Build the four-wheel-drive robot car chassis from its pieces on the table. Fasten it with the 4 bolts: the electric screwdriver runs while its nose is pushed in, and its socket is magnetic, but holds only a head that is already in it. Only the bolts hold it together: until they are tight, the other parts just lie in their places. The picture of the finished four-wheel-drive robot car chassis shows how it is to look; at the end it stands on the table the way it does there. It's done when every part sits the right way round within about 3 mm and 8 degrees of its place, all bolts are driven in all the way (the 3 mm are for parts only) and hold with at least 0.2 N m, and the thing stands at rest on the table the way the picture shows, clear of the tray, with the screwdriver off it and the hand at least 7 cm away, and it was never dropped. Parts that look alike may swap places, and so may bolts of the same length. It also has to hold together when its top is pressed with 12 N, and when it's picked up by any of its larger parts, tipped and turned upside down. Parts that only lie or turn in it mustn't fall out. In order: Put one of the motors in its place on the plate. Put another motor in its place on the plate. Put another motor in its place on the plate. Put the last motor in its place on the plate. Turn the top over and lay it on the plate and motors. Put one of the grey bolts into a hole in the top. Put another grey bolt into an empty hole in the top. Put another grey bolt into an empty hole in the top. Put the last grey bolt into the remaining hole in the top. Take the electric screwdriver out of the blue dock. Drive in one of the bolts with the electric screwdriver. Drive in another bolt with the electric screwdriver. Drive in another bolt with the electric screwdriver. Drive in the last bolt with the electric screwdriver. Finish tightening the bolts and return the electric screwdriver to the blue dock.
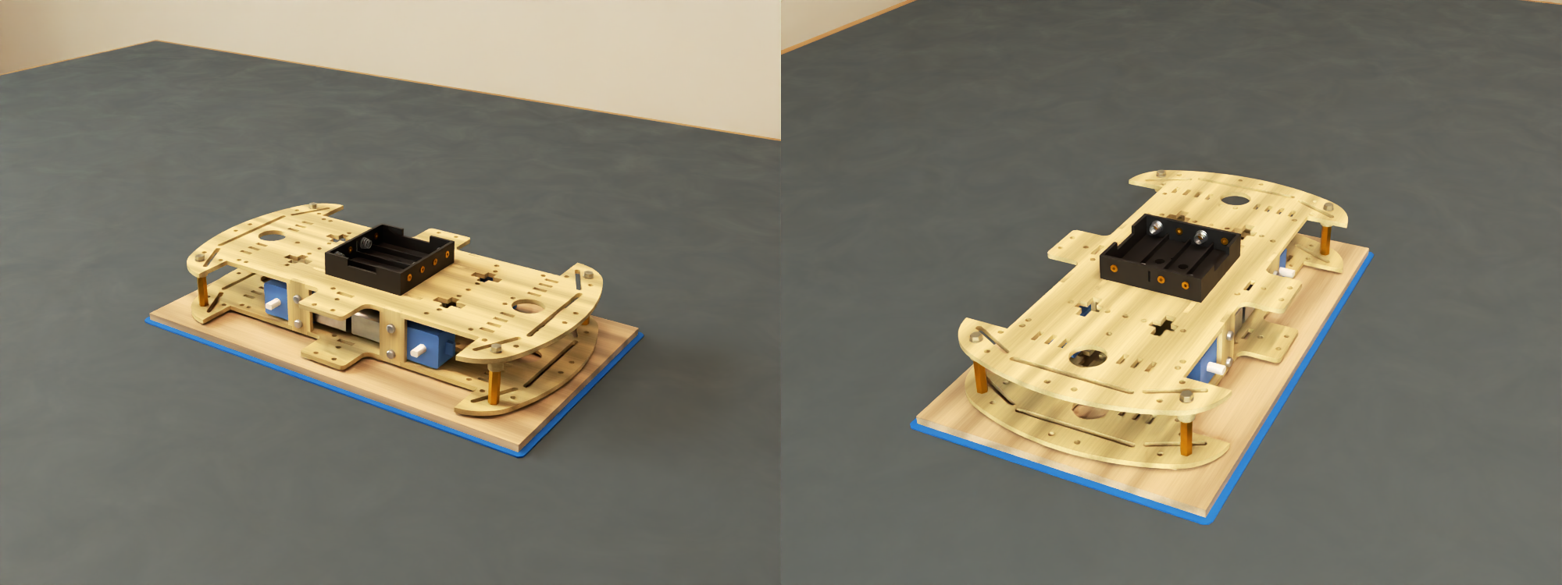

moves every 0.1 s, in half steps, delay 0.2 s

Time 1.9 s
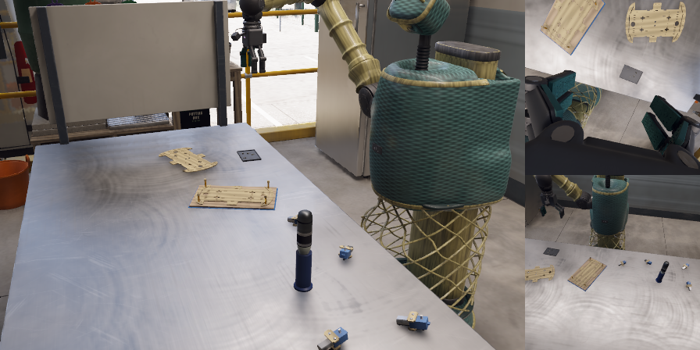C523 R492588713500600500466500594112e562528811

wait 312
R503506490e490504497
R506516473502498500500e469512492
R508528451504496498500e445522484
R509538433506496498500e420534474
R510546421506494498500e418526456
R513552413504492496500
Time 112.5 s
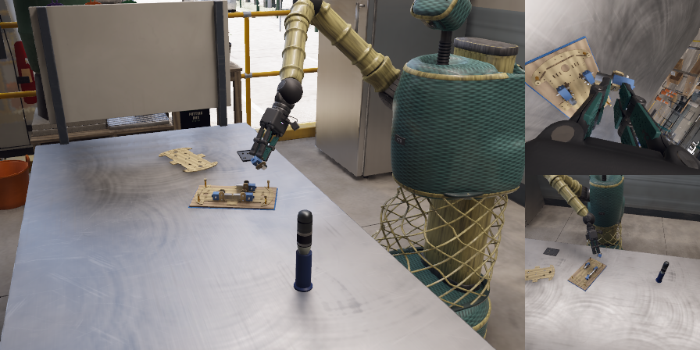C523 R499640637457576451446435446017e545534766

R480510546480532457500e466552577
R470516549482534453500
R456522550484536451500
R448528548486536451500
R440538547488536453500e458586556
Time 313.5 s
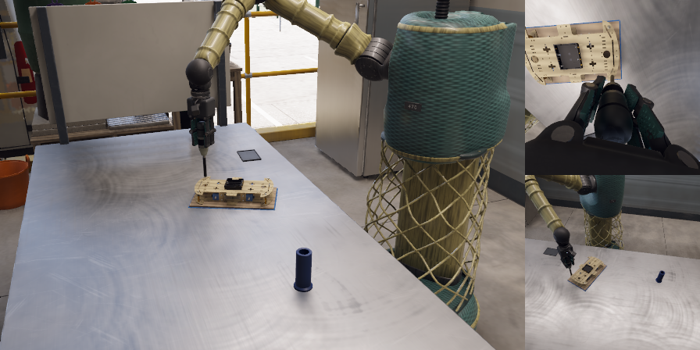C523 R450636660500600501410499543035e496520754

hold
hold
hold
hold
hold
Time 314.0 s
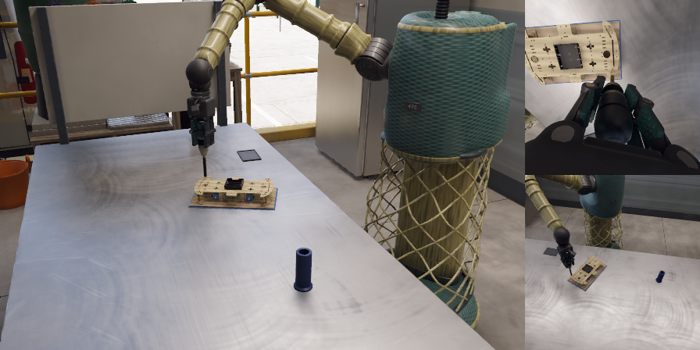C523 R450636660500600501410499543035e496520754

hold
hold
hold
hold
hold
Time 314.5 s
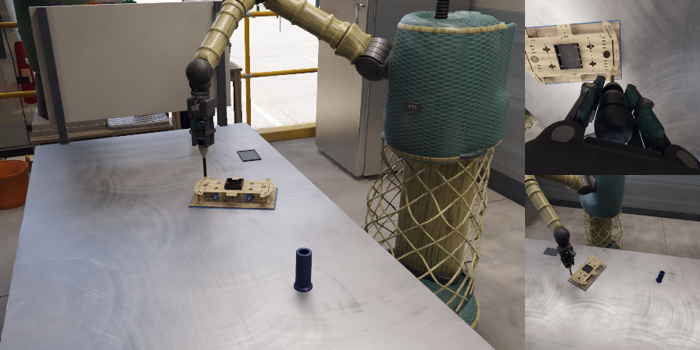C523 R450636660500600501410499543035e496520754

hold
hold
hold
hold
hold
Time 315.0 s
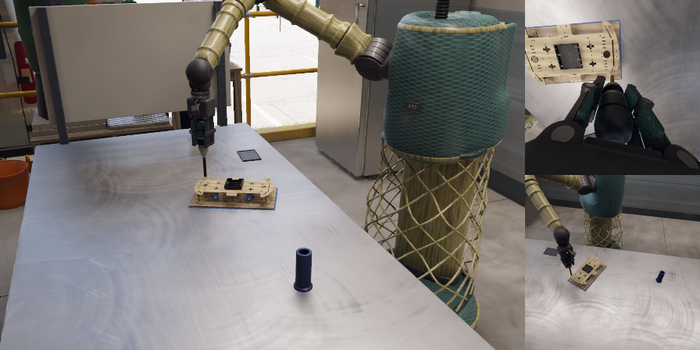C523 R450636660500600501410499543035e496520754

hold
hold
hold
hold
hold
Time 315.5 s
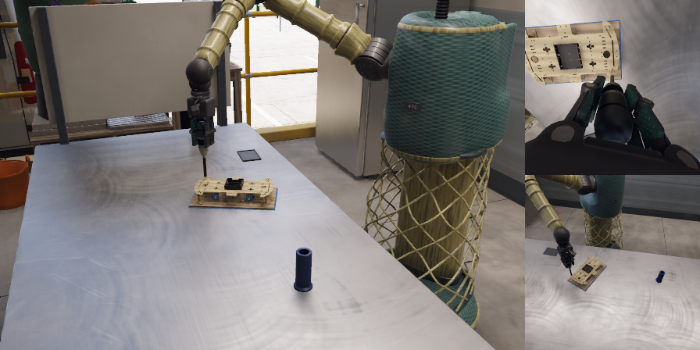C523 R450636660500600501410499543035e496520754

hold
hold
hold
hold
R500512500
R500506500
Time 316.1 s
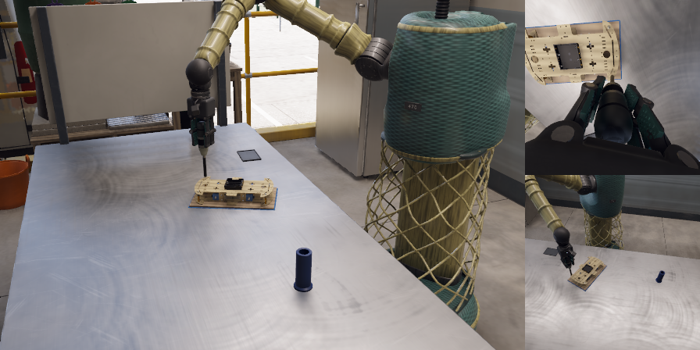C523 R450636660500600501410499543035e496520754

R502500500
R504494500
R506496500
R504500502
R500500502
